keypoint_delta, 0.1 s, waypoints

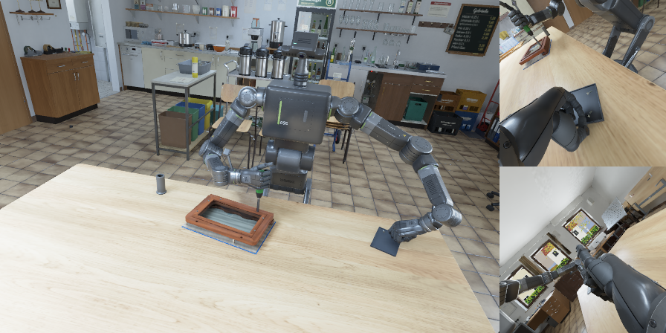R 142 553 1061, 92 -5 40, 38 -18 -91, 0, tips 66 95 79, 22 37 66, 5 33 62, -11 31 61, -27 35 68. L 662 774 949, 6 98 17, 94 0 -33, 0, tips 18 -41 104, 19 -53 106, 6 -44 69, -10 -40 61, -21 -40 55. Base. Camera 779, 3 45 89, 100 -7 0

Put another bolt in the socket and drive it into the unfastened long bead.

R500506500499495501499495501t499501500i500501496m500504494r499503495l501501496 L501502504501499500501499500t500497499i500502499m500500498r500500498l500500498 B500501500
